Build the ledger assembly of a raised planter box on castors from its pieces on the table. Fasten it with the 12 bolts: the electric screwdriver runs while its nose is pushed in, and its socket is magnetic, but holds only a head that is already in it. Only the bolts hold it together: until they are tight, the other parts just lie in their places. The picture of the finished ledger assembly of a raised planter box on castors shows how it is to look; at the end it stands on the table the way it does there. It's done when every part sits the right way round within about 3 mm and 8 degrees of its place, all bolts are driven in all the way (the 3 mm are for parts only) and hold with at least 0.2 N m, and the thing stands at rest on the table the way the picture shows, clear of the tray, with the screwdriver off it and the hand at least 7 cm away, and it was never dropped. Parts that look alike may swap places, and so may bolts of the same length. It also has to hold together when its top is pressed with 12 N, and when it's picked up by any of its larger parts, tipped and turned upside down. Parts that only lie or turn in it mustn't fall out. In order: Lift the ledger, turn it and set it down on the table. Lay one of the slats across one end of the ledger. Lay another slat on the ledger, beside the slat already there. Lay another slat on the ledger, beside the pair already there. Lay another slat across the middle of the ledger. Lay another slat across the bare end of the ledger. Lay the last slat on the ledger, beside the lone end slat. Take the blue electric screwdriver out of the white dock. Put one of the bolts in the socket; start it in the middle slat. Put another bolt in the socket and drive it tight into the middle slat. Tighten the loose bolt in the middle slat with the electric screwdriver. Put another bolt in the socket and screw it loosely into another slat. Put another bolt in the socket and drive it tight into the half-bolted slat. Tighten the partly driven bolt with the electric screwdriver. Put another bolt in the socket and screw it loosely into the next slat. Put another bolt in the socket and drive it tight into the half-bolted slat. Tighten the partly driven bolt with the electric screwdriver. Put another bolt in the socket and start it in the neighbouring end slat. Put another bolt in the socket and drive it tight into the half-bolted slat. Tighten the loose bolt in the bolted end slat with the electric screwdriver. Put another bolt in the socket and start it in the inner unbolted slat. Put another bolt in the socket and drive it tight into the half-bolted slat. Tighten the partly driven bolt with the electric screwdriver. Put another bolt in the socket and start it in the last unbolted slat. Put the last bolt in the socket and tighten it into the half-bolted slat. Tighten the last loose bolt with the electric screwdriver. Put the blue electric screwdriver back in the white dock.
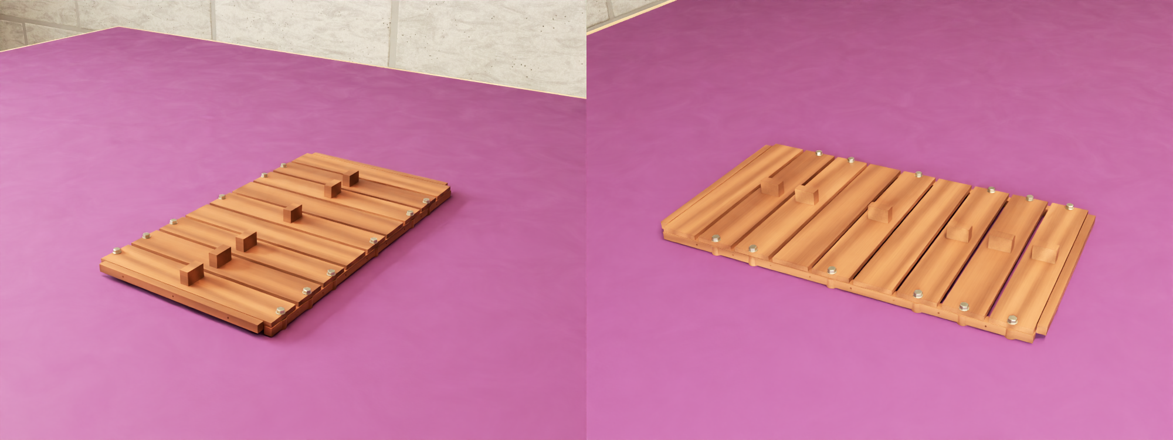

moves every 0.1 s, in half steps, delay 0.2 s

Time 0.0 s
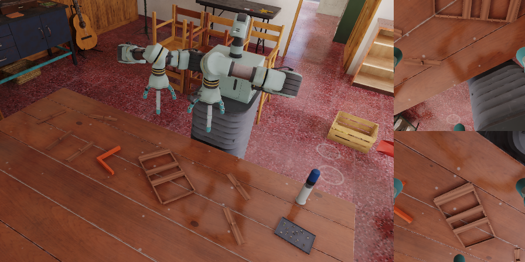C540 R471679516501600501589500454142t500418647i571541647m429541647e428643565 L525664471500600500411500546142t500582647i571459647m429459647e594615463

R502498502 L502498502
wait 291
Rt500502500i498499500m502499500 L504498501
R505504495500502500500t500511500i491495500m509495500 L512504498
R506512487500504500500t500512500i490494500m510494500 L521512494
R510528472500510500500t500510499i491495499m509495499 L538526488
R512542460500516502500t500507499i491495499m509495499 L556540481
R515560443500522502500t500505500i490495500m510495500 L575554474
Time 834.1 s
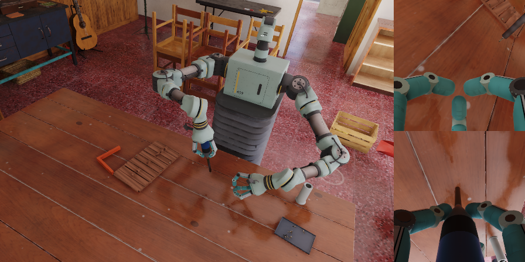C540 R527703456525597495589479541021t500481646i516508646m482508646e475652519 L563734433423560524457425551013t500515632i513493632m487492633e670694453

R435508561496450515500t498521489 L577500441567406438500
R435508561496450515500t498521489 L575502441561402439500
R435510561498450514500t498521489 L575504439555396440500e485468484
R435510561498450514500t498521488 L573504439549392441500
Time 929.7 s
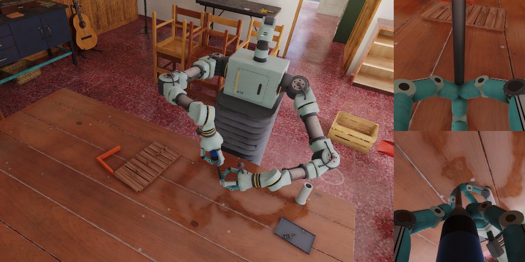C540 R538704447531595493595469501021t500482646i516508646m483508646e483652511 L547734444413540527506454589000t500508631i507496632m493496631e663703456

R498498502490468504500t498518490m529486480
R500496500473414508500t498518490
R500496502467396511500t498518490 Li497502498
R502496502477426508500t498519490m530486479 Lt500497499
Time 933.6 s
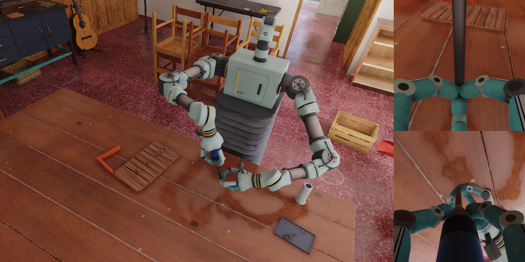C540 R538705447530595493594471515021t500482646i516508646m483508646e484651511 L547734444413540527506454589002t500509632i508495632m492496632e663703456

Rt498519490 Lt500506500i505498500m496497500
Rt498519490 Lt500506500i505498500m497498500
R498494502500500498500t498519490 Lt500504500i502499500m498499500
R498494502t498518490 Lt500501500
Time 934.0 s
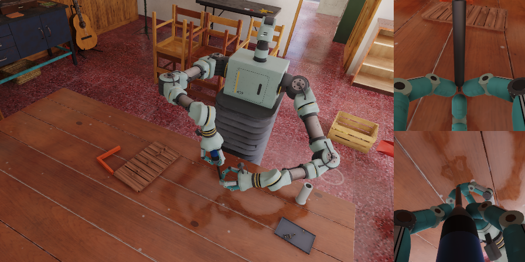C540 R539705447530595493595471515021t500482646i516508646m483508646e484651511 L547734444413540527506454589011t500514632i512493633m489494632e663703456

Rt498518490 Lt500499500
R499494504t498519490
R497488505t498519490 L504496501
R495480505t498518490 L512492500
R493474505t498518490 L518490497
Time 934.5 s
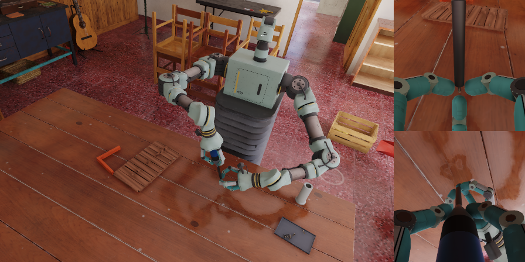C540 R538705446531595493594470515021t500482646i516508646m483508646e483652511 L547734444413540527506454589014t500515632i513492633m488493632e663703456

R493474505t498518490 L518488497
Rt498519490 L512492498
Rt498519490 L506494501
Rt498518490
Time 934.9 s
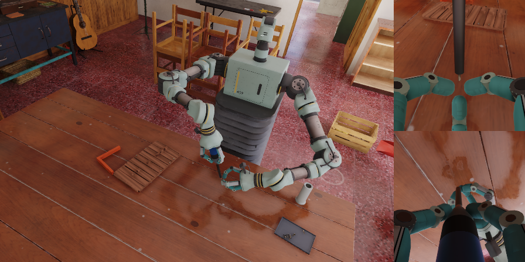C540 R537702447531595493594470515021t500482646i516508646m483508646e483650511 L549733443413540527506454589014t500515632i513492633m488493632e665702456

Rt498518490
Rt498518490
R501494504t498519490
Rt498519490
Rt498518490
Rt498518490
Rt498518490
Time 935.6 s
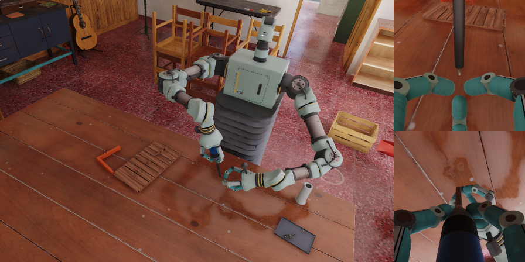C540 R537701447531595493594470515021t500482646i516508646m483508646e483649511 L550733443413540527506454589014t500515632i513492633m488493632e666702456

Rt498519490
Rt498518490
Rt498518490
Rt498518490
Rt498518490
Rt498518490
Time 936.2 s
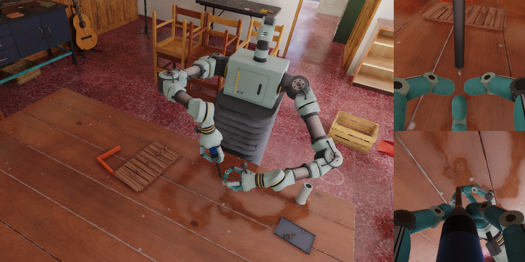C540 R537701447531595493594470515021t500482646i516508646m483508646e483649511 L550733443413540527506454589014t500515632i513492633m488493632e666702456

Rt498518490
Rt498518490
Rt498518490
Rt498518490
Rt498518490
Rt498518490
Rt498518490
Rt498518490
Rt498518490
Rt498518490
Rt498518490
Rt498518490
Rt498518490
Rt498518490
Rt498518490
Rt498518490
Rt498518490
Rt498518490
Rt498518490
Rt498518490
Rt498518490
Rt498518490
Rt498518490
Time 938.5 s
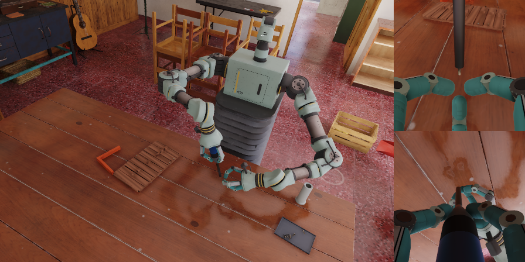C540 R537701447531595493594470515021t500482646i516508646m483508646e483649511 L550733443413540527506454589014t500515632i513492633m488493632e666702456

Rt498518490
Rt498518490
Rt498518490
Rt498518490
Rt498518490
Rt498518490
Rt498518490
Rt498518490
Rt498518490
Rt498518490
Rt498518490
Rt498518490
Rt498518490
Rt498518490
Rt498518490
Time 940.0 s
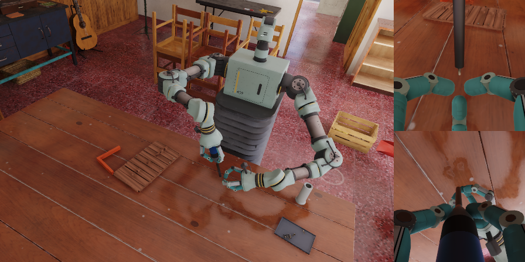C540 R537701447531595493594470515021t500482646i516508646m483508646e483649511 L550733443413540527506454589014t500515632i513492633m488493632e666702456

Rt498518491
Rt498518491
Rt498518490
Rt498518490
Rt498519490
Rt498519490
Rt498518490
Rt498518490
Rt498518490
Rt498518490
Rt498518490
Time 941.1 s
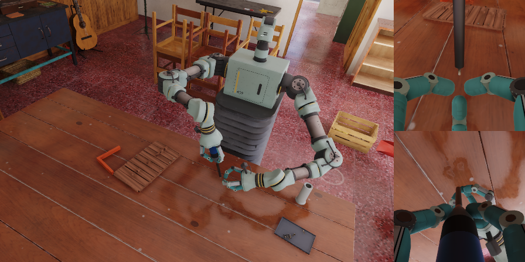C540 R537701447531595493594470515021t500482646i516508646m483508646e483649511 L550733443413540527506454589014t500515632i513492633m488493632e666702456

Rt498518490
Rt498518490
Rt498518490
Rt498518490
Rt498518490
Rt498518490
Rt498518490
Rt498518491
Rt498518491
Rt498518490
Rt498518490
Rt498519490
Rt498519490
Rt498518490
Rt498518490m529486480
Rt498518490
Rt498518490m530486479
Rt498518490
Rt498518490
Rt498518490
Rt498518490
Rt498518490
Rt498518490
Rt498518491
Rt498518491
Rt498518490
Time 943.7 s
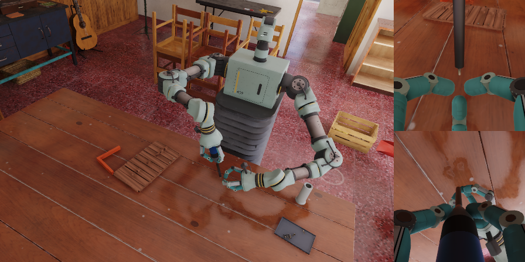C540 R537701447531595493594470515021t500482646i516508646m483508646e483649511 L550733443413540527506454589014t500515632i513492633m488493632e666702456

Rt498518490
Rt498519490
Rt498518490
Rt498518490m529486480
Rt498518490
Rt498518490m530486479
Rt498518490
Rt498518490
Rt498518491
Rt498518491
Rt498518490m529486480
Rt498518490
Rt498519490m530486479
Rt498519490
Rt498518490
Rt498518490m529486480
Rt498518490
Rt498518490m530486479
Rt498518490
Rt498518490
Rt498518491
Rt498518491
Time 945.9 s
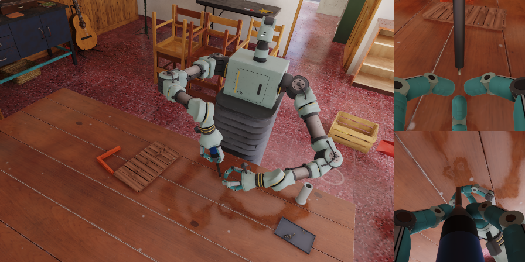C540 R537701447531595493594470515021t500482646i516508646m483508646e483649511 L550733443413540527506454589014t500515632i513492633m488493632e666702456

Rt498518490m529486480
R499496504t498518490 L500496502
R491496510498496502500t498519490m530486479 L506498497507496495500
R481498517499492504500t498519490 L515498491518490487500
R463498532497484507500t498518490 L529498479538478473500
R447500547495478507500t498518490m529486480 L542498471554466461500
R427502563493470509500t498518490 L556500458572452448500
R415504573492464511500t498518490m530486479 L565500451583440440500
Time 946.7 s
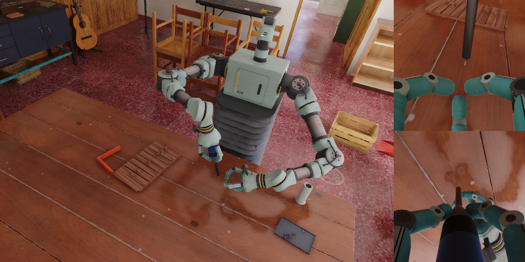C540 R535701449530595494594472519021t500482646i516508646m483508646e481649513 L553733441414543527499446584014t500515632i513492633m488493632e667700455

R407504578492460513500t498518490 L572502446587428437500
R406506580494458515500t498518490 L572500444587422435500
R406504580494458515500t498518490 L574500443583416436500
R406504580496458515500t498518490 L573500441579410438500
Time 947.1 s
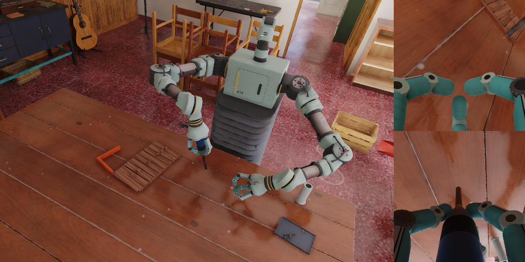C540 R521703460525597494590479538021t500482646i516508646m483508646e471647524 L563734433423559524455423545014t500515632i513492633m488493632e671690452

R406504580496458513500t498518490 L576502443573404439500
R408504580496458513500t498518490 L576502443567400440500
R408504580498458512500t498518490 L576502443564396443500
R410506580498458512500t498518490 L575502441558392444500
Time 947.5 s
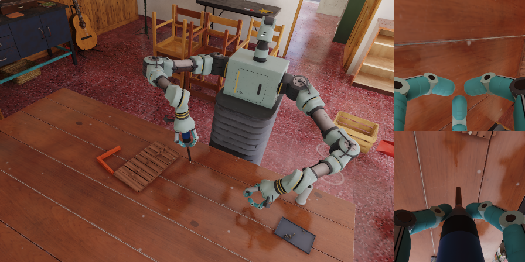C540 R505704473518598496579488560021t500482646i516508646m483508646e462645538 L577735422437575519423441476014t500515632i513492633m488493632e673680449

R408506580500458512500t498518490 L573502441552388447500
R408506580500458512500t498518490 L571502442546386448500
R408506580500458512500t498518490 L572502444540382449500
R408506580500458512500t498518490 L574502443535380452500
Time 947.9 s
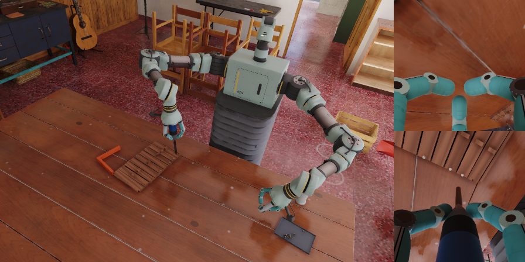C540 R488706487512599498562494578021t500482646i516508646m483508646e456643554 L590737412454587514445484418014t500515632i513492633m488493632e672674447

R412506579500458512500t498518490 L573502441527378453500
R415508575502460512500t498518490 L571504442521376456500
R426512565504464510500t498518490 L570506442513376457500
R438516553503470508500t498518491 L568508446508380460500
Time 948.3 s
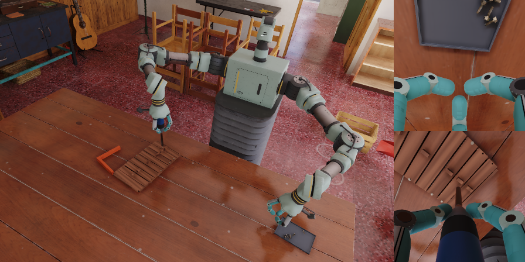C540 R472708500505600500541498591021t500482646i516508646m483508646e453643569 L603738401473596508513512402014t500515632i513492633m488493632e670669445

R458520537501480506500t498518491 L559512454501396467500
R475522522501488504500t498518490 L549516464498416476500
R491520510t498518490 L533518478497444484500
R499514504t498518490 L520516489498466490500
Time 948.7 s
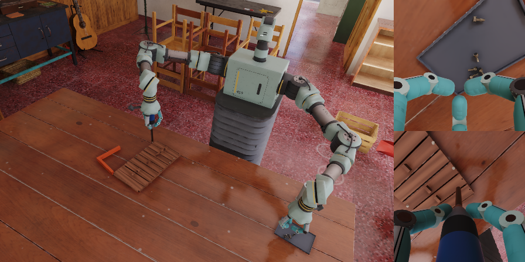C540 R460711510500600501523499597021t500482646i516508646m483508646e452644579 L615739391493600503576507436014t500515632i513492633m488493632e665668443

Rt498518490 L512510496
Rt498518491m529486480
R502496502t498518491
Rt498518490
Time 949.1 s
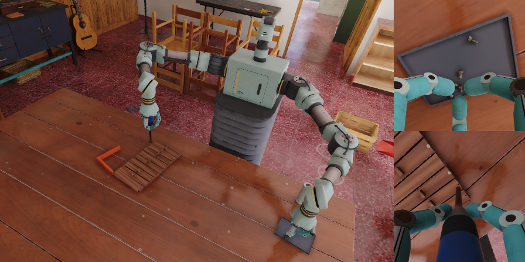C540 R459715511499600502521499598021t500482646i516508646m483508646e451646580 L620743388500600500591500458014t500515632i513492633m488493632e662669443

Rt498518490m530486479
Rt498518490
Rt498518490
Rt498518491m529486480
Rt498518491
Rt498518490
Rt498518490i473486480m530486479
Rt498518490
Rt498518490
Rt498518490
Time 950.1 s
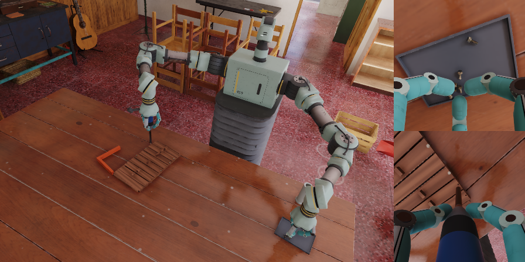C540 R459715511499600502521499598021t500482646i516508646m483508646e451646580 L620743388500600500591500458014t500515632i513492633m488493632e662669443

Rt498518490
Rt498518490
Rt498518490
Rt498518490
Rt498518490
Rt498518490
Rt498518490
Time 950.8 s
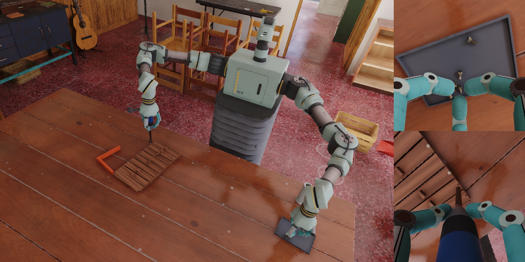C540 R459715511499600502521499598021t500482646i516508646m483508646e451646580 L620743388500600500591500458014t500515632i513492633m488493632e662669443

Rt498518490
Rt498518490
Rt498518490
Rt498518490
Rt498518490
Rt498518490
Rt498518490
Rt498518490
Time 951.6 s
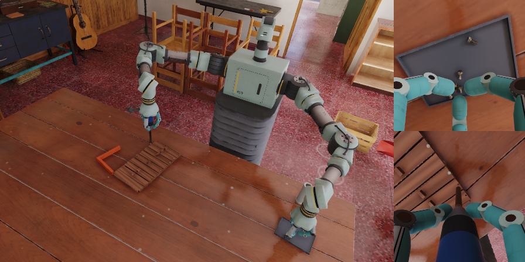C540 R459715511499600502521499598021t500482646i516508646m483508646e451646580 L620743388500600500591500458014t500515632i513492633m488493632e662669443

Rt498518490
Rt498518490
Rt498518490
Rt498518490
Rt498518490
Rt498518490
Rt498518490
Rt498518490
Rt498518490
Rt498518490
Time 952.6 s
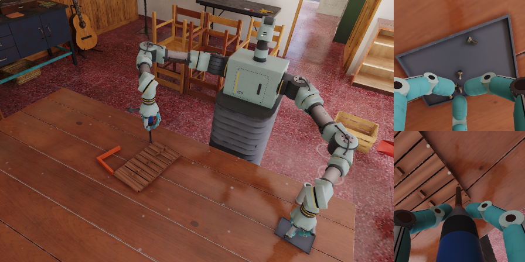C540 R459715511499600502521499598021t500482646i516508646m483508646e451646580 L620743388500600500591500458014t500515632i513492633m488493632e662669443

Rt498518490
Rt498518490
Rt498518490
Rt498518490
Rt498518490
Rt498518490
Rt498518490
Rt498518490
Rt498518490
Rt498518490
Rt498518490
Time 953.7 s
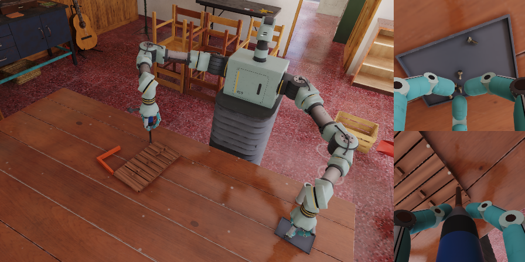C540 R459715511499600502521499598021t500482646i516508646m483508646e451646580 L620743388500600500591500458014t500515632i513492633m488493632e662669443

Rt498518490
Rt498518490
Rt498518490
Rt498518490
Rt498518490
Rt498518490
Rt498518490
Rt498518490
Rt498518490
Rt498518490
Rt498518490
Rt498518490
Rt498518490
Rt498518490
Rt498518490
Rt498518490
Rt498518490
Rt498518490
Rt498518490
Rt498518490
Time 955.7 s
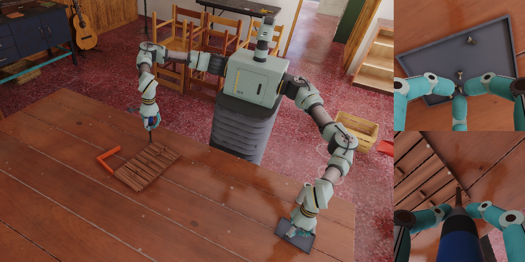C540 R459715511499600502521499598021t500482646i516508646m483508646e451646580 L620743388500600500591500458014t500515632i513492633m488493632e662669443

Rt498518490
Rt498518490
Rt498518490
Rt498518490
Rt498518490i473487480
Rt498518490
Rt498518490
Rt498518491
Rt498518491
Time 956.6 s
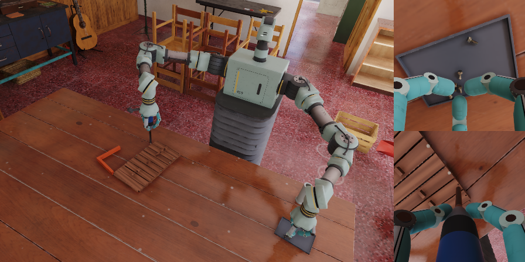C540 R459715511499600502521499598021t500482646i516508646m483508646e451646580 L620743388500600500591500458014t500515632i513492633m488493632e662669443

Rt498518490
Rt498518490
Rt498518490
Rt498518490
Rt498518490
Rt498518490
Rt498518491
Rt498518491
Rt498518490
Rt498518490
Rt498518490
R500498502t498518490
R496502501t498518490
R496504499t498518490
R496504499t498518491
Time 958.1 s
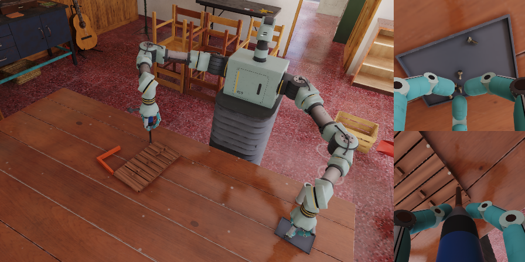C540 R459715511499600502521499598021t500482646i516508646m483508646e451646580 L620743388500600500591500458014t500515632i513492633m488493632e662669443

Rt498518490
R500498502t498518490
R500498502t498518490
R502500502t498518490
